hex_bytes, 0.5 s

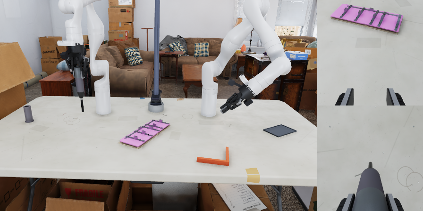R -389 268 1243, 1 100 1, -92 1 38, 38. L 321 419 1167, -72 68 13, 18 1 98, 40. Camera 585, 0 33 94, 100 0 0

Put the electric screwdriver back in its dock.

7F4D107DB7FF80573FAAD78A82F71180080080086B
